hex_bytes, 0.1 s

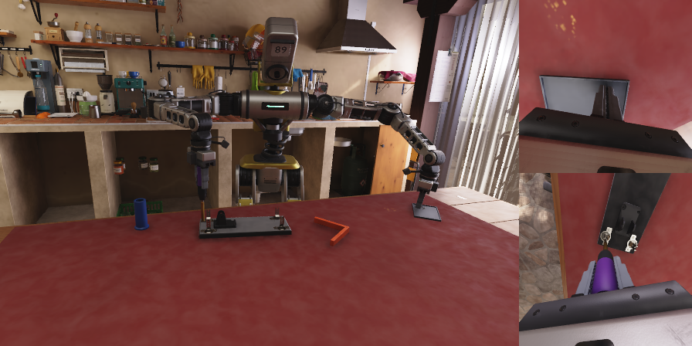R -186 356 1036, 0 100 0, 61 0 -79, 30. L 686 498 1253, -9 99 6, 52 0 86, 2. Base. Camera 1274, 1 29 96, 100 -3 0

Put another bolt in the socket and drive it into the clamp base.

800800800800800800FFF800800800800800800FF8800800800
